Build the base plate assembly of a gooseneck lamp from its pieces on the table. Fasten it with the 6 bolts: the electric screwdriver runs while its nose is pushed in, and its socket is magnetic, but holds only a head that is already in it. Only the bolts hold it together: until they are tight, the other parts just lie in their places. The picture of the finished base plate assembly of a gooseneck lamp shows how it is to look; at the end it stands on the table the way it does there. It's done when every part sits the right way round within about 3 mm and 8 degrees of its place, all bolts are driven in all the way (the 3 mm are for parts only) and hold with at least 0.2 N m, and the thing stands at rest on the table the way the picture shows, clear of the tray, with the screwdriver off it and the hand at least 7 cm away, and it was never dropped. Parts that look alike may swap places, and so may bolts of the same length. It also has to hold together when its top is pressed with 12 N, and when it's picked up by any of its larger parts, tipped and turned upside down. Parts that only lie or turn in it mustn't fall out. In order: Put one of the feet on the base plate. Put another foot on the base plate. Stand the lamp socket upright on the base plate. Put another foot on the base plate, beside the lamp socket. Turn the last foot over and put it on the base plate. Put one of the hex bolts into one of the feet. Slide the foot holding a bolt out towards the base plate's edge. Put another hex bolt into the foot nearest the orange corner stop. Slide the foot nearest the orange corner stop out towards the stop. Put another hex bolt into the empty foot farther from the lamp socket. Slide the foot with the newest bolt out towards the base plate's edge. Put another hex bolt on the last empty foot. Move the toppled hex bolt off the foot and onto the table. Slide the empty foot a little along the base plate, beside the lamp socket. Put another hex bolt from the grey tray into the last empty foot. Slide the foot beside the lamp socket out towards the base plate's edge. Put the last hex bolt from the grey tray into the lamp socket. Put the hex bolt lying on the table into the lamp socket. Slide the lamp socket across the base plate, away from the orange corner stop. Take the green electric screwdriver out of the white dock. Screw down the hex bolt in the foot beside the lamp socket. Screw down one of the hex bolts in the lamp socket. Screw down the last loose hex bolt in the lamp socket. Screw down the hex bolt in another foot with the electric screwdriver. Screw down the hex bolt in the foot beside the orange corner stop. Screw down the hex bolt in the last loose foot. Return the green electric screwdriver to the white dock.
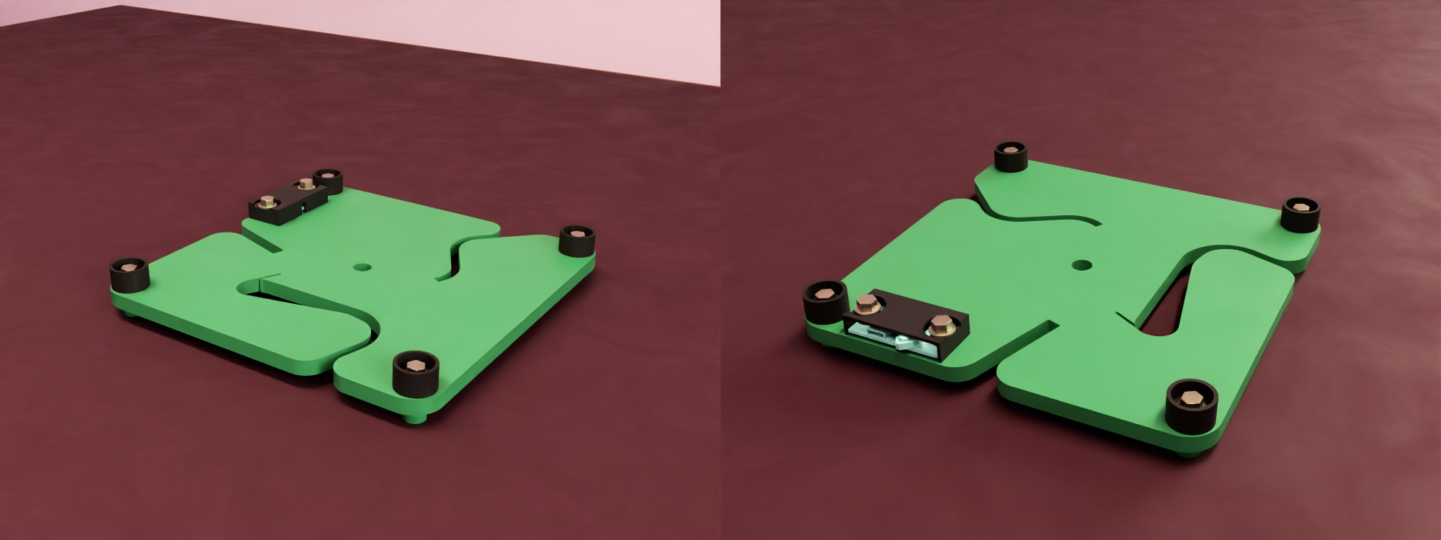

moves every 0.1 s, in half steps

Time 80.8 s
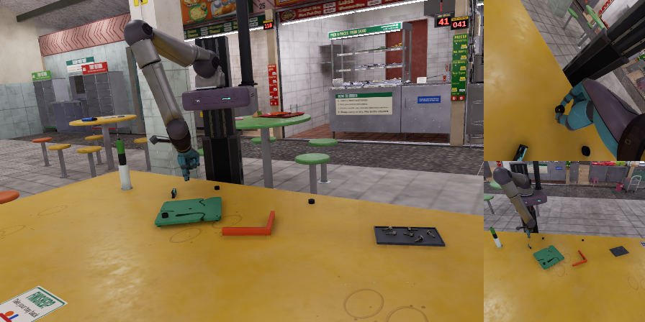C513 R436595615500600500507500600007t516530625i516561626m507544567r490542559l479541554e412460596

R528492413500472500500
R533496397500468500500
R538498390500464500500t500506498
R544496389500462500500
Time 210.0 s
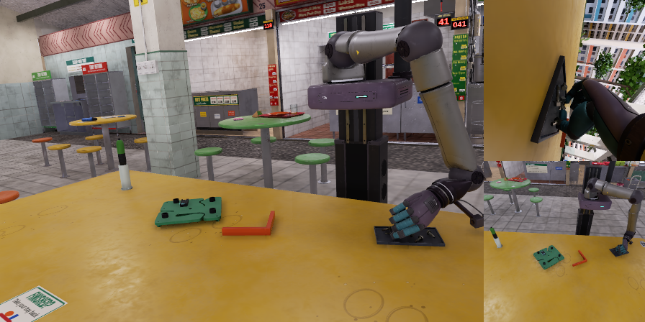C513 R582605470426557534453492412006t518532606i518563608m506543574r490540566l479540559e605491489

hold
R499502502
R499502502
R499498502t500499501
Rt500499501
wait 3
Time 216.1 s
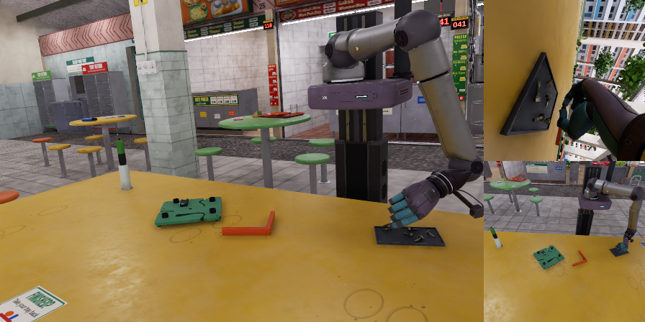C513 R581598471427558535452492413000t517534607i519555608m506543571r490541562l479540556e603484488

R439482522499520487500
R423490528500526483500
R410494533499530480500
R400492536496534478500
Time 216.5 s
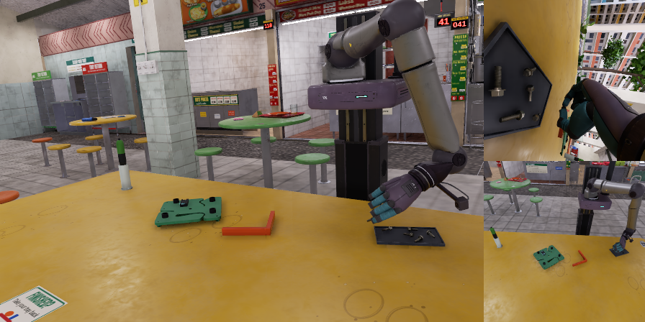C513 R570596475437564544441496420000t517535607i519555608m506543571r490541562l479540556e592477487

R397492539494536477500
R395492540493536478500
R397492541493538478500
R396494543491538477500
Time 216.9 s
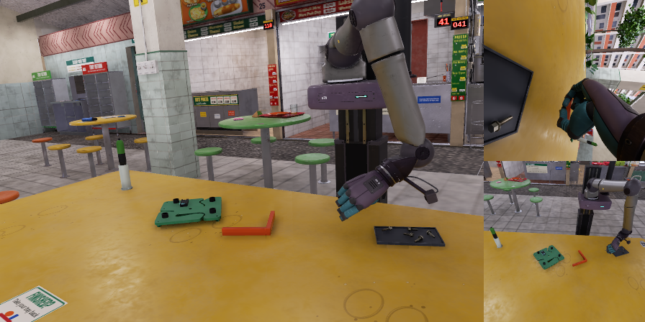C513 R554595481455572552426502433000t517535607i519555608m506543571r490541562l479540556e575471488

R396496543490538479500
R395498545489538478500
R395498545487538479500
R395494545486538481500
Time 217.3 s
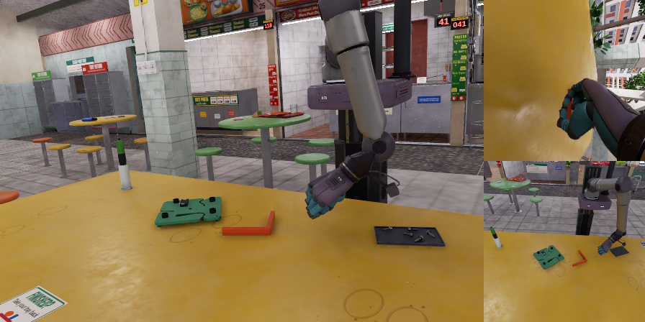C513 R538595488476580555414509450000t517535607i519555608m506543571r490541562l479540556e557465493

R396492546486540481500e406466550
R399490545485540483500
R399492545483540482500
R396494546482540483500
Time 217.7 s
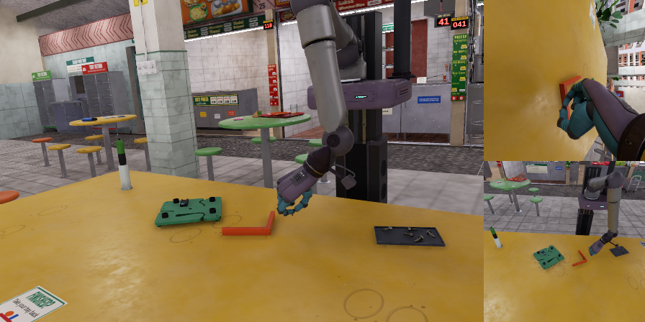C513 R523594494496585552406515469000t517535607i519555608m506543571r490541562l479540556e542460501

R394494549481540485500
R393494548481540485500
R393494548480540487500
R394494549480542487500
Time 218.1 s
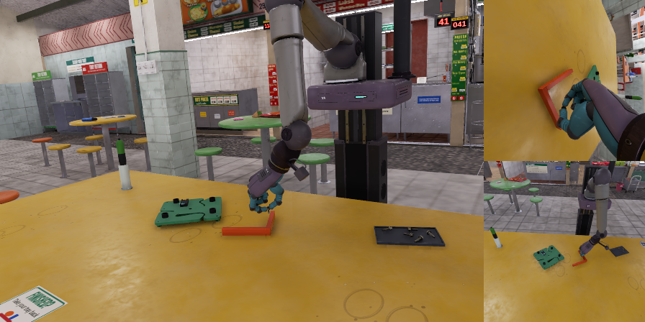C513 R506594501515590542403521489000t517535607i519555608m506543571r490541562l479540556e527457513

R396492550479542488500
R397492549478542490500
R400494548478542490500
R400498548478542493500
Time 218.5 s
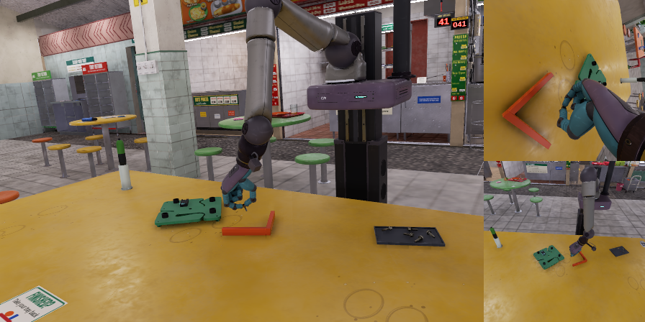C513 R490593508529592526404527509000t517535607i519555608m506543571r490541562l479540556e515456527

R401500549478542493500
R400500548477542494500
R399498550476544496500
R400496548476544496500e458522587
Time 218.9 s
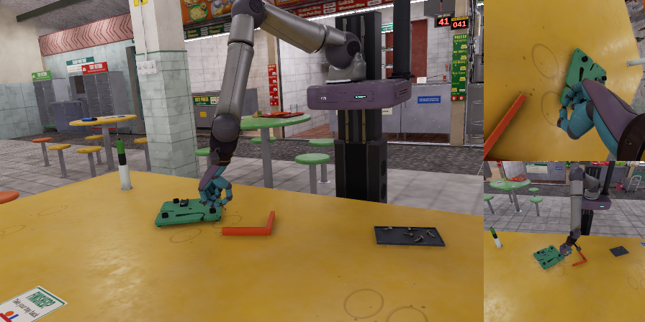C513 R474593514536593507410533528000t517535607i519555608m506543571r490541562l479540556e506459542

R403494548478544497500t500502498
R405494547477544499500
R407498548478544500500
R404496549477546502500t500502499
